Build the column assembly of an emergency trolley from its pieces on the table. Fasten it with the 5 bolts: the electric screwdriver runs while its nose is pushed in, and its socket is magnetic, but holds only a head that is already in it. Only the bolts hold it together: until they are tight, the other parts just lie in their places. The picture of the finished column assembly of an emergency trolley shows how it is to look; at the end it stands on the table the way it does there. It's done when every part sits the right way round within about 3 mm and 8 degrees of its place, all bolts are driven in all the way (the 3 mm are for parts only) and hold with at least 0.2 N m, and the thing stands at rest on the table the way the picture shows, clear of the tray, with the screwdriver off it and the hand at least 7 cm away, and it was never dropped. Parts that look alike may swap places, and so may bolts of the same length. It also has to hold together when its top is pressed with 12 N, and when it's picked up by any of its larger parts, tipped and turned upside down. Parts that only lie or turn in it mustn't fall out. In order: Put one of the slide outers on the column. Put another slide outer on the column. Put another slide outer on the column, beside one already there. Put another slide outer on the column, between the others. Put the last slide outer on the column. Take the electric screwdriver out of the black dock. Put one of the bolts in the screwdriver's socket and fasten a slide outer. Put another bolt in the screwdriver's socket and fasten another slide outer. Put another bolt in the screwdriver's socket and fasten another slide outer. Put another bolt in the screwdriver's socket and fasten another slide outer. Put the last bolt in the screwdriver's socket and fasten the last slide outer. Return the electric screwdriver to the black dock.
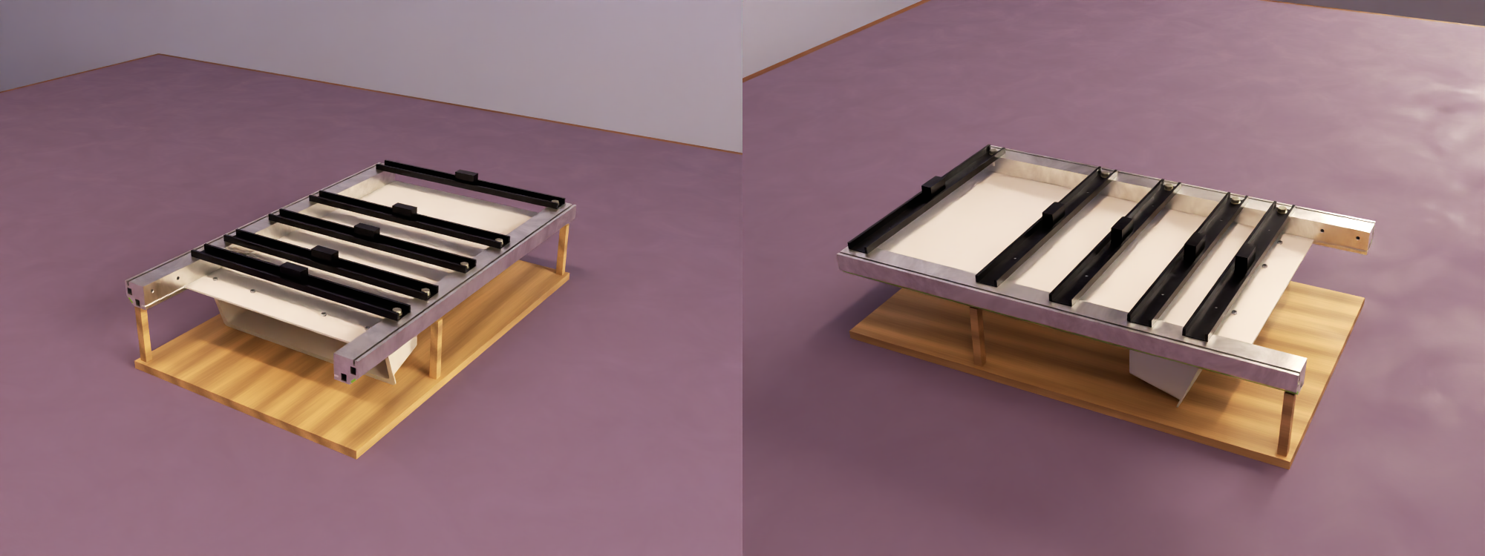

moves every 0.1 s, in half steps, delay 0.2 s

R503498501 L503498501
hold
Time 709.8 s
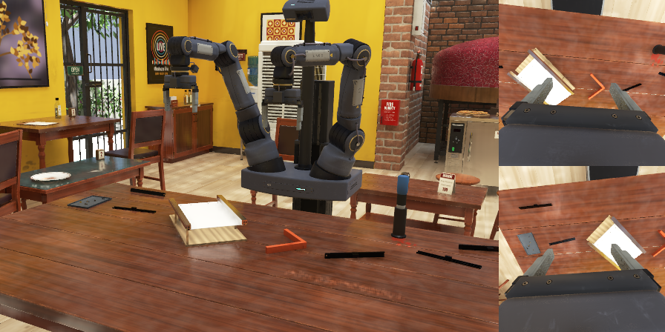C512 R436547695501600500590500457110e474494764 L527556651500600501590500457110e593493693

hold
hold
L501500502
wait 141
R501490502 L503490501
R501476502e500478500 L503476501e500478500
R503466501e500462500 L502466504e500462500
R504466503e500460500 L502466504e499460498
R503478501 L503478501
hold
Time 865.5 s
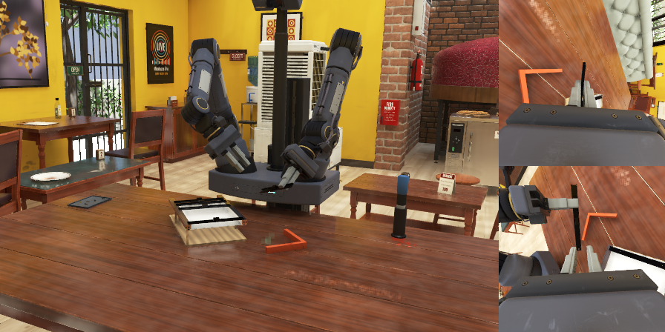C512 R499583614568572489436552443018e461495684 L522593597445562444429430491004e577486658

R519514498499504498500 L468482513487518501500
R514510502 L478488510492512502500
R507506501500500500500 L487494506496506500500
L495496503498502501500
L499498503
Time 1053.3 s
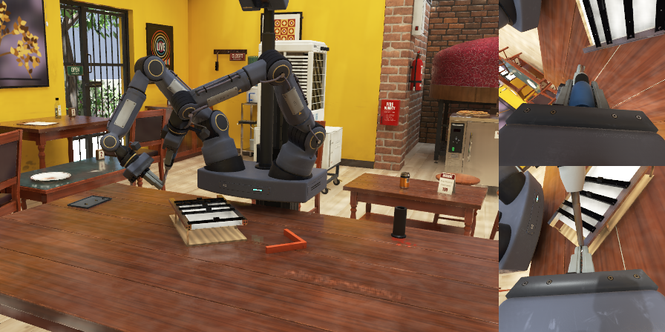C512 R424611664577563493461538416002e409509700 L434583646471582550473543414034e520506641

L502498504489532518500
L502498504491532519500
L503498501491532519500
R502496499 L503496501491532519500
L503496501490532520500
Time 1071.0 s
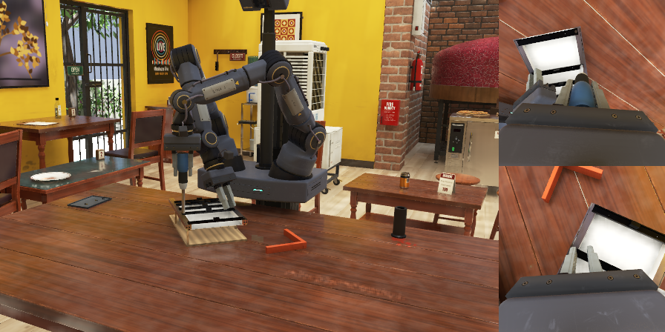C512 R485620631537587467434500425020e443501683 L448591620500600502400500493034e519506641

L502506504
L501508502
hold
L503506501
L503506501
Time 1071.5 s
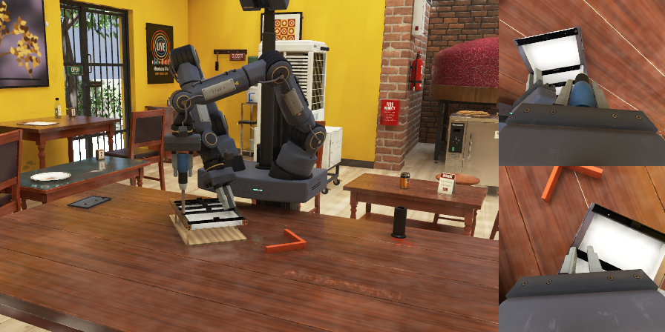C512 R485620631537587467434500425020e443501683 L448591620500600501400500493034e519506641

L501506502
hold
L501506502
hold
L502508499
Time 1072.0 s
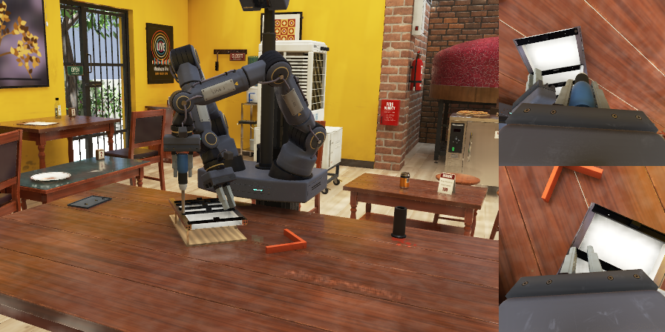C512 R485620631537587467434500425020e443501683 L448592620500600501400500493034e519507641

hold
L500508500
L501508502
hold
hold
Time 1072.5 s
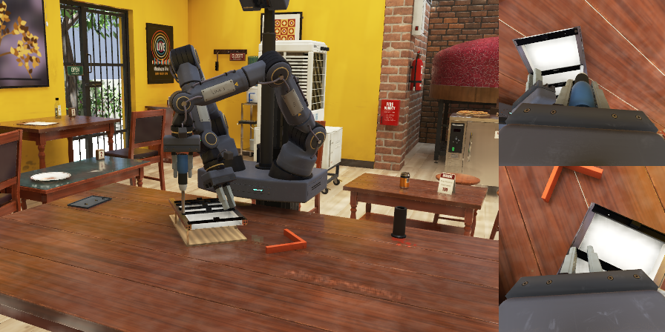C512 R485620631537587467434500425020e443501683 L448592620500600502400501493034e519507640

hold
L503508501
hold
hold
L501508502
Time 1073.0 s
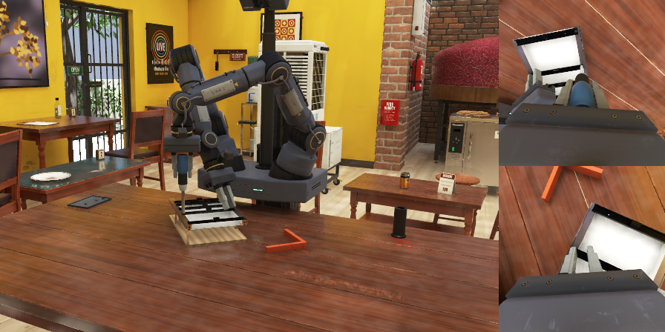C512 R485620631537587467434500425020e443501683 L448592620500600502400500493034e519507640

hold
hold
L503508501
L503510501
hold
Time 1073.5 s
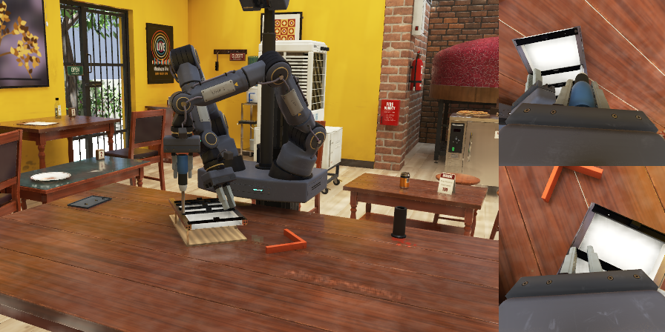C512 R485620631537587467434500425020e443501683 L448592620500600502400500493034e519507640

L503510501
hold
hold
hold
hold
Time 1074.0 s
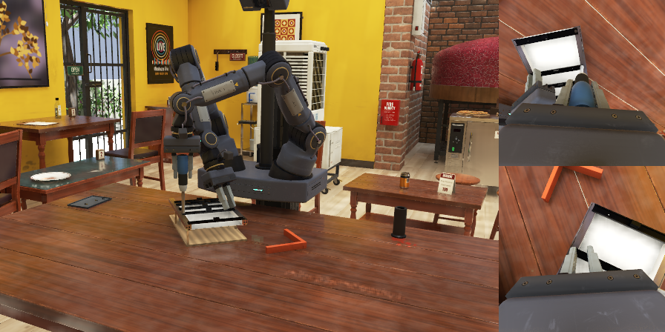C512 R485620631537587467434500425020e443501683 L448593620500600502400500493034e519507640

hold
hold
hold
hold
hold
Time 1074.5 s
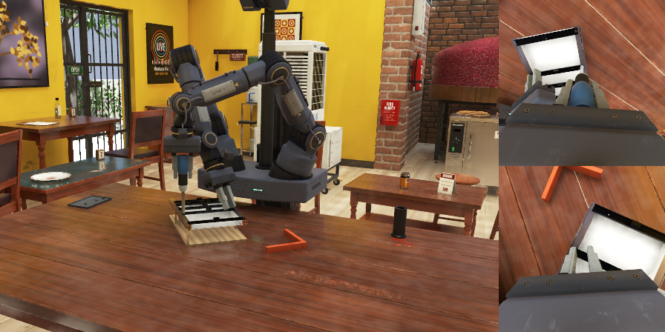C512 R485620631537587467434500425020e443501683 L448593620500600502400500492034e519507640

hold
hold
hold
hold
hold
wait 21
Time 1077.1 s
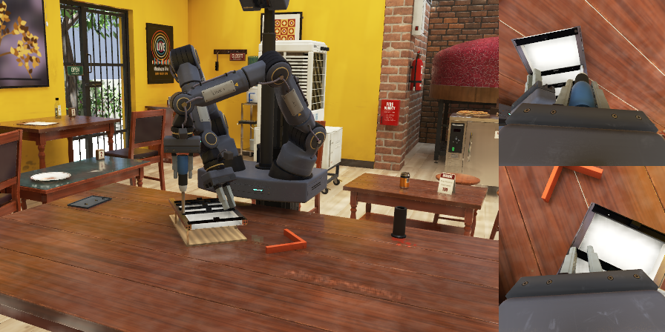C512 R485620631537587467434500425020e443501683 L448593620500600502400500493034e519507640

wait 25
R501500502 L503506501
R501498502 L503504501
R500488500 L503502501
R498478501 L503498501
R492470506500504500500 L503492501
R481466511502508499500 L501486502
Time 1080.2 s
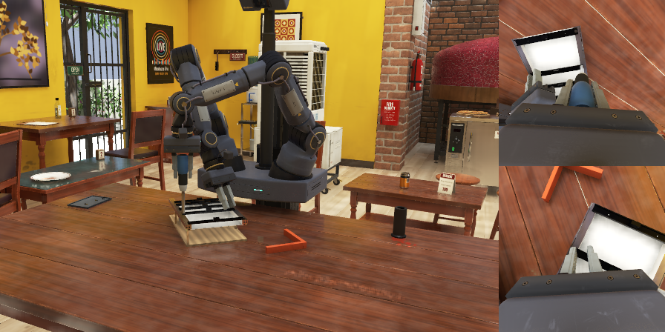C512 R485619631537587467434500425020e445499685 L448592620500600502400500493034e519507641

R465470521504514500500 L501476502
R450478530506520499491 L501462502
R430490535508526498500 L501462502
R412500539511530499500 L501468502
R409508540513534499500 L501476502
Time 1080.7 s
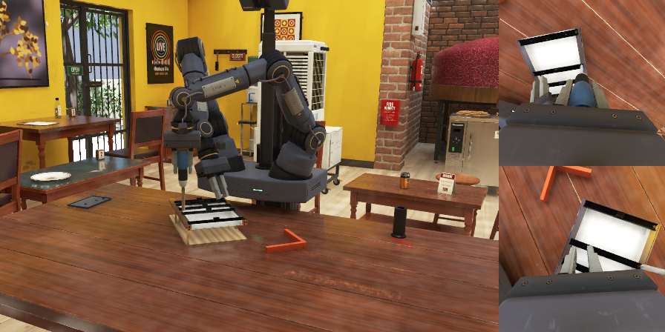C512 R478612635534588466426502432020e447493694 L449588620500600501400500493034e520505642

R410512544513534499500 L501484502
R409514547513534500500 L501490502
R407514548512534501500
R407512546512536501500
R408508545513534500500
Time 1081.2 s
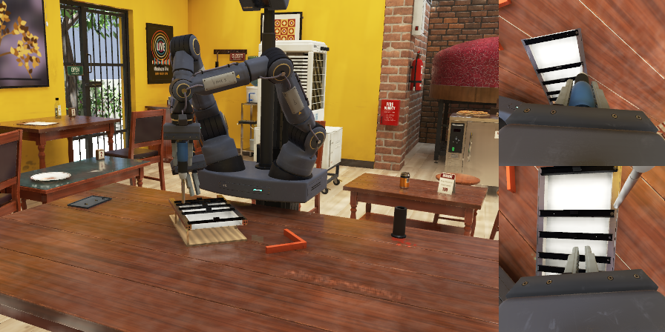C512 R453614646525591466409510459011e441490702 L448582620500600501400500493034e521504642

R409508547513534499500
R408508549511534499500
R408506549512534501500
R409504547512534501500
R409506547513536500500
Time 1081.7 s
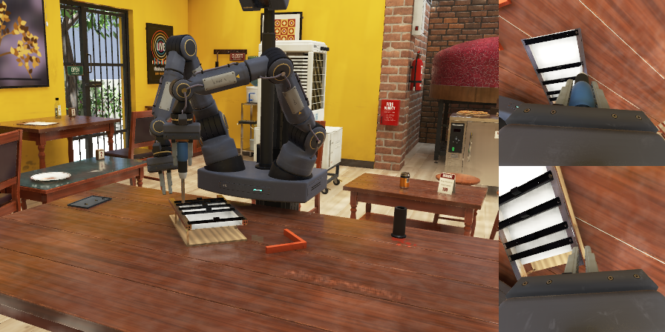C512 R427616659515594470401513492011e437490705 L448582620500600501400500493034e521504642

R411506546513534499500
R410510544511534499500
R406512544512536501500
R409510547513534500500
R409508551513534500500
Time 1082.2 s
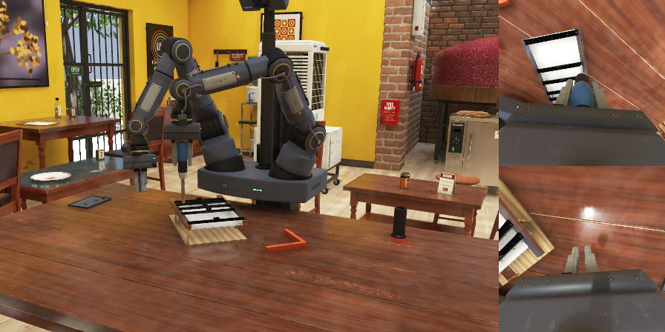C512 R401618671507597477404513526011e433493702 L448582620500600501400500493034e521504642

R407510552511534499500
R408512549511534499500
R406512548512536501500
R409508547512534501500
R415504549511534499500
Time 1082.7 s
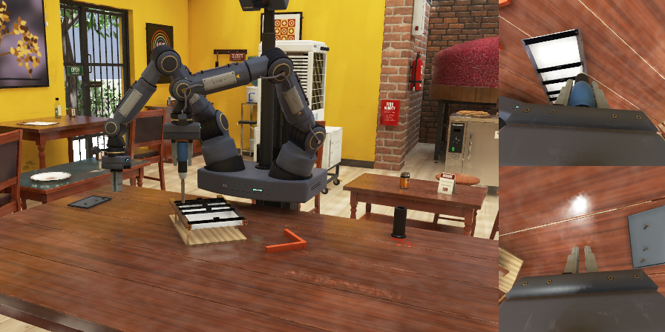C512 R376622684502599487418510557011e424502694 L448582620500600501400500493034e521504642

R418504547511532499500
R428512540509528500500
R441522530507524501500
R461530520505516502500
R479532512503508501500
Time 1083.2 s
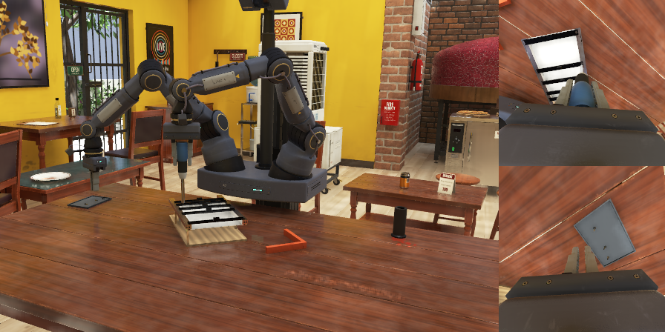C512 R351625697501600497441503581011e410519688 L448582620500600501400500493034e521504642

R492532506503504501500
R499528503501502502500
R503520501
R503510501
R502504499
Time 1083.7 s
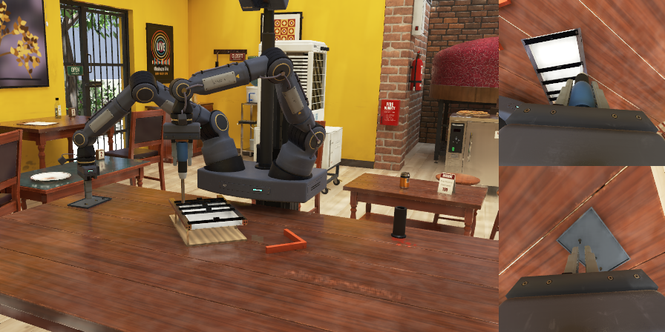C512 R346633700500600500447500585011e406525687 L448582620500600501400500493034e521504642

hold
hold
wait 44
R503500501
R504502500500498500500
R504506500
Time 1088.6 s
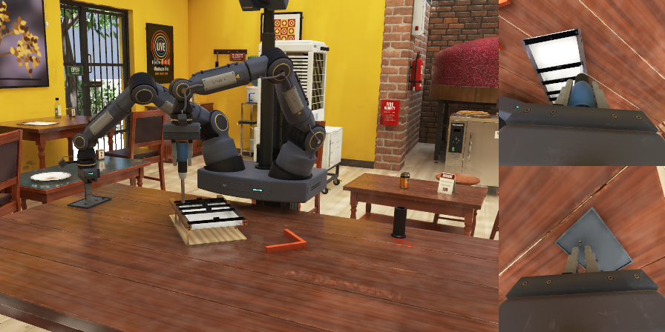C512 R346635699500600500447500585011e405526687 L448582620500600501400500493034e521504642

R502510499500498500500
R502510499500498500500
R503508501
R503504501
R502502499
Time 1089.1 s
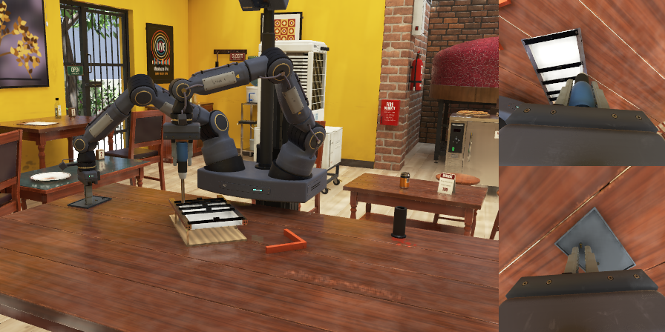C512 R346638699501600500445500584011e404528687 L448582620500600501400500493034e521504642

hold
hold
R503498501500498500497
hold
hold
R502498499500500500497
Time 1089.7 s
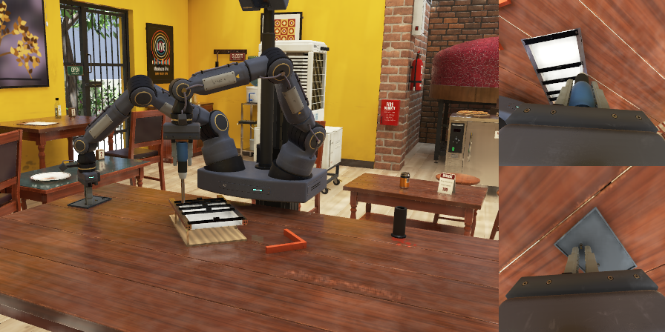C512 R346639699501600500444500583011e404528686 L448582620500600501400500493034e521504642

R502498499500502500497
hold
hold
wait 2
R503498501501498502504
hold
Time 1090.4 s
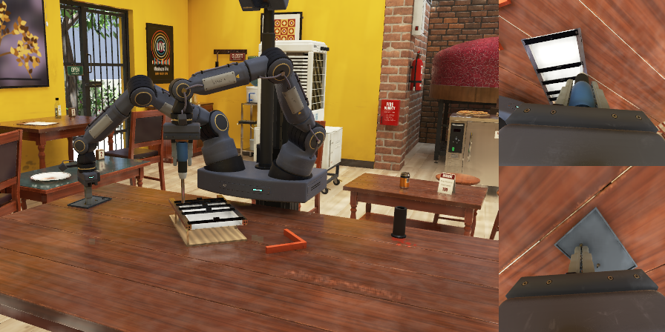C512 R346639699501600500445500584002e404528686 L448582620500600501400500493034e521504642

R503498501500500500500
hold
hold
hold
hold
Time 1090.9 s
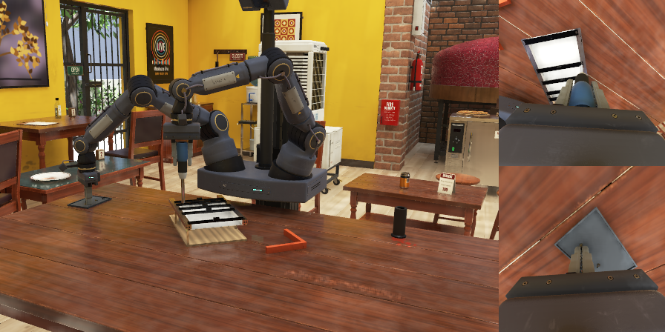C512 R346639699500600500445500583002e404528686 L448582620500600501400500493034e521504642

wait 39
R503498501500500500490
R503494501 L502498504500498500500
R504488503 L500498504503496501500
R504476503 L500496509504490500500
R503464501 L499494512508484498500
R510456498498496501500 L495496518511480499500
R518450496496492500500 L493498523515474500500
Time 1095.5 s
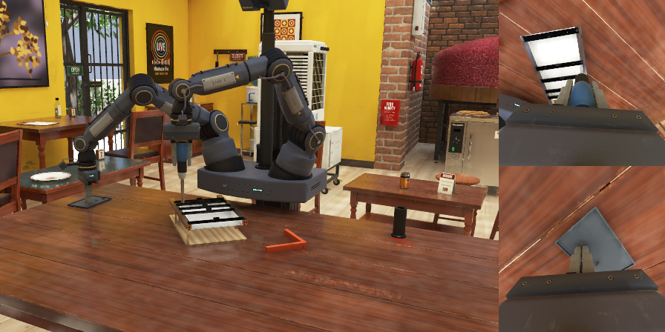C512 R346635699500600500445500583001e406525687 L448582622500600504401501487034e520505642

R527456492493486499500 L494496525517472499500
R535466486490480498500 L494496525517470499500e487508501
R543480482488474499500 L491496524517468499500
R548488480484470499500 L491494524517468499500
R553494477483468497500 L492496521517468499500
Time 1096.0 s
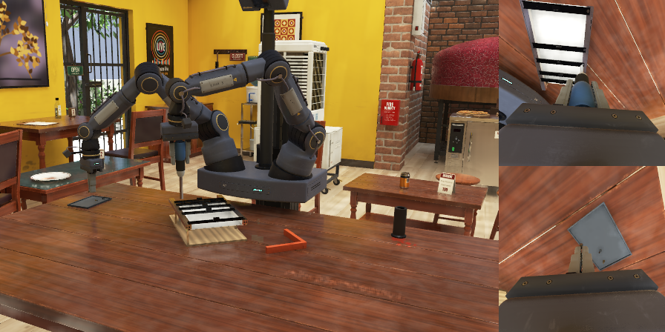C512 R352625697501600495436504577001e410516690 L445582627499599517406505465034e518506642

R557496476483468497500e509472524 L491496524517468499500
R558494473482468500500 L491496524517470499500
R554490475482468500500 L490498522517470499500
R555492476484466499500 L489498523517468499500
R558494477484466499500 L489496523517468499500
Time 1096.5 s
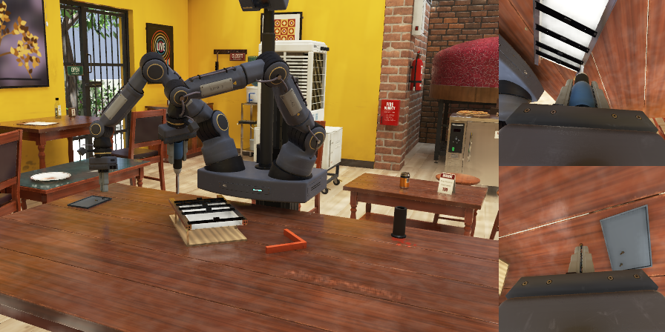C512 R367624690506598479415516550001e414505700 L442582634493594533423516439034e518507641

R558496477483468497500 L490494522517470499500
R558496477483468497500 L490494522517470499500
R558494477484468499500 L489496523517468499500
R558492477484468499500 L488496521517468499500
R558492477483468497500 L490496520515472500500
